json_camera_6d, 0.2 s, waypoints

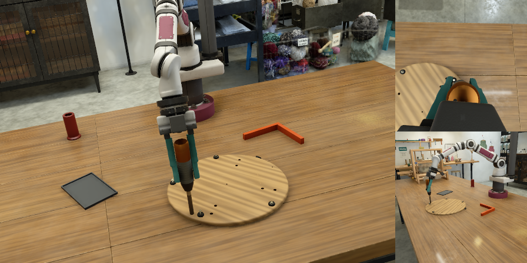R -25 96 951, 18 98 7, -98 19 -11, 33. Camera 634, -10 -89 -45
{"arm": {"position": [-0.025, 0.096, 0.951], "rotation": [0.118, 0.047, -0.992, -0.977, 0.185, -0.108], "gripper": 0.033}}

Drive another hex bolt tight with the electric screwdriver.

{"arm": {"position": [-0.025, 0.095, 0.951], "rotation": [0.119, 0.047, -0.992, -0.977, 0.186, -0.108], "gripper": 0.000}}
